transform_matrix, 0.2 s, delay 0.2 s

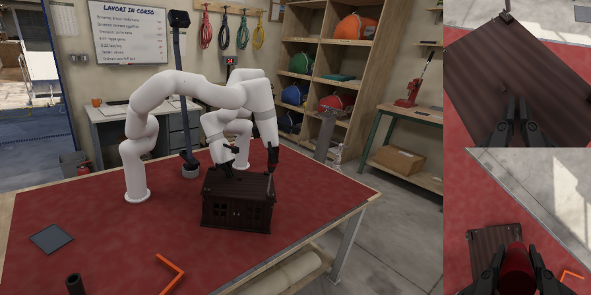R 568 59 371, 23 22 -95, 70 -72 0, 36. L 373 5 209, 58 10 -81, 18 -98 0, 7. Camera 1110 -556 762, -74 52 -42, 55 83 5
right matrix: 0.678 0.699 0.227 0.568 0.662 -0.715 0.224 0.059 0.319 -0.002 -0.948 0.371; gripper: 0.036
left matrix: 0.795 0.175 0.581 0.373 0.141 -0.985 0.104 0.005 0.590 -0.001 -0.808 0.209; gripper: 0.007

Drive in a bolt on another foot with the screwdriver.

right matrix: 0.678 0.699 0.227 0.570 0.663 -0.715 0.224 0.063 0.319 -0.002 -0.948 0.366; gripper: 0.027
left matrix: 0.795 0.175 0.581 0.373 0.141 -0.985 0.104 0.005 0.590 -0.001 -0.807 0.209; gripper: 0.009
